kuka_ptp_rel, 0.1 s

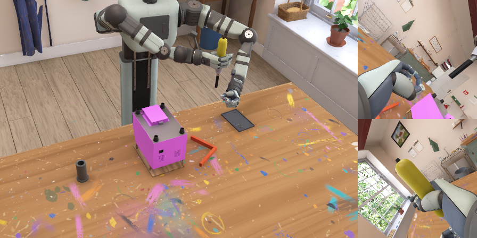R joints 124 7 45 92 -27 26 37, 570 166 437, 0 100 6, 100 0 0, 0, tips 12 46 97, 17 38 103, 4 33 100, -10 35 100. L joints 77 52 56 92 -54 -1 -1, 587 153 235, 24 -95 22, -97 -24 0, 0, tips 15 -35 90, 16 -45 91, 5 -38 53, -8 -36 47. Torso joints 720. Base. Camera 1753 -579 1218, -71 32 -63, 37 93 7

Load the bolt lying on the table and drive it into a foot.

R: PTP_REL {A1 -1.65, A2 -0.96, A3 -0.41, A4 -1.78, A5 -0.52, A6 -0.59, A7 -0.27}
R: GRIP(0.4)
L: PTP_REL {A1 0.01, A2 0.02, A3 -0.01, A4 0.05, A5 0.00, A6 0.01, A7 -0.04}
